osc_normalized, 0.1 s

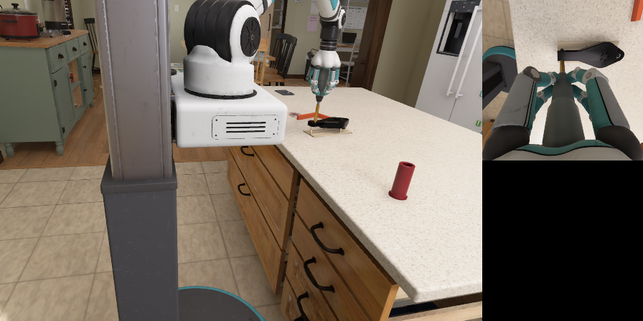R 539 465 939, 1 1 -100, 72 -70 0, 23, tips 0 -23 146, 21 -7 146, 11 15 146, -10 14 145, -18 -7 145. Base. Camera -67 -630 1184, 25 88 -41, 97 -24 6

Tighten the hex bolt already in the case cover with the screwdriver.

[0.002, 0.000, -0.012, 0.000, 0.000, 0.000, 0.90, 0.000, 0.000, -0.007, 0.000, 0.000, 0.000, 0.000, 0.000, 0.000, 0.000, 0.000, 0.000, 0.000, 0.000, 0.000, 0.000, 0.000, 0.000]
